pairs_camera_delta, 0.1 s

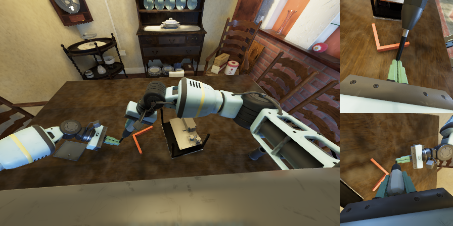R -165 57 494, -57 56 60, -82 -33 -47, 33. L -281 157 603, 71 42 56, 6 76 -64, 1. Base. Camera 633, 0 -64 -77

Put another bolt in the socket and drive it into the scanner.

R: position x=-1 y=+1 z=+0 rotation rx=+0.0 ry=-0.2 rz=+0.1 grip=-10 | L: position x=+2 y=-1 z=-1 rotation rx=+0.1 ry=+0.3 rz=-0.2 grip=-1 | base forward=+0 left=+0 turn_left=+0.0
